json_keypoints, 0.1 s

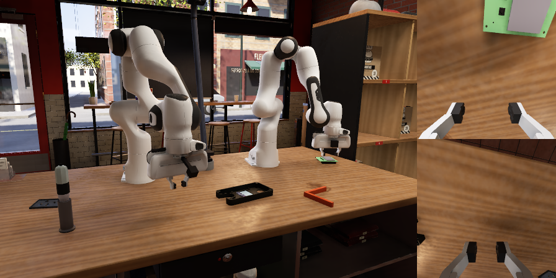R 570 -310 140, -1 -1 -100, 18 -98 0, 26. L 262 638 85, 1 0 -100, 34 94 0, 60. Camera 1410 -541 451, -91 36 -18, 37 93 0
{"right": {"points": [571.1, -309.2, 260.2, 566.2, -287.1, 140.1, 574.5, -332.7, 140.3]}, "left": {"points": [260.6, 638.7, 205.1, 275.2, 676.1, 85.1, 248.2, 600.4, 85.1]}}

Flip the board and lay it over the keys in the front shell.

{"right": {"points": [571.2, -309.0, 260.3, 566.3, -287.0, 140.2, 574.6, -332.6, 140.4]}, "left": {"points": [226.3, 675.4, 205.1, 241.2, 712.2, 85.0, 211.6, 637.5, 85.3]}}
